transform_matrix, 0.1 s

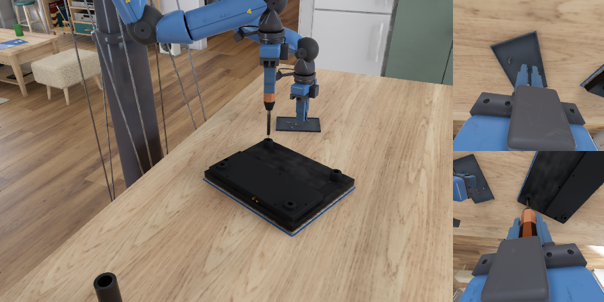R 426 33 222, 0 1 -100, 43 -90 -1, 31. L 433 241 42, 1 0 -100, 0 -100 0, 9. Base. Camera 923 -855 638, -51 69 -52, 82 58 -4
right matrix: 0.904 0.428 -0.002 0.426 0.428 -0.904 0.006 0.033 0.000 -0.006 -1.000 0.222; gripper: 0.031
left matrix: 1.000 0.003 0.007 0.433 0.003 -1.000 -0.004 0.241 0.007 0.004 -1.000 0.042; gripper: 0.009
base: 0.000 0.000 0.000

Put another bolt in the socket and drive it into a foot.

right matrix: 0.904 0.428 -0.003 0.426 0.428 -0.904 0.005 0.032 0.000 -0.006 -1.000 0.216; gripper: 0.000
left matrix: 1.000 0.003 0.007 0.433 0.003 -1.000 -0.004 0.242 0.007 0.004 -1.000 0.042; gripper: 0.010
